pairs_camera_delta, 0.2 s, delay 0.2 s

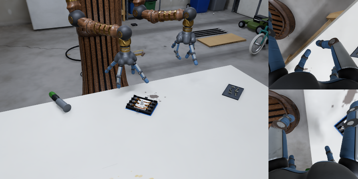R -50 -71 1307, 1 84 54, -44 49 -75, 165, tips 0 -95 183, 139 0 164, 0 90 184, -141 0 161. L 336 -225 1452, -1 83 55, 93 -20 31, 33, tips 0 26 179, 146 0 157, 0 -26 179, -144 0 159. Base. Camera 745, 1 -83 -56

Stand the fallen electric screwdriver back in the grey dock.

R: position x=-92 y=-5 z=-22 rotation rx=-3.4 ry=+5.6 rz=+0.0 grip=-60 thumb thumb_x=+0 thumb_y=+30 thumb_z=-1 index index_x=-9 index_y=+0 index_z=+7 middle middle_x=+0 middle_y=-40 middle_z=-4 ring ring_x=+14 ring_y=+0 ring_z=+9 | L: position x=+0 y=+0 z=+0 rotation rx=+0.0 ry=+0.0 rz=-0.1 grip=+1 thumb thumb_x=+0 thumb_y=+0 thumb_z=+0 index index_x=+0 index_y=+0 index_z=+0 middle middle_x=+0 middle_y=+0 middle_z=+0 ring ring_x=-2 ring_y=+0 ring_z=-2 | base forward=+0 left=+0 turn_left=+0.0
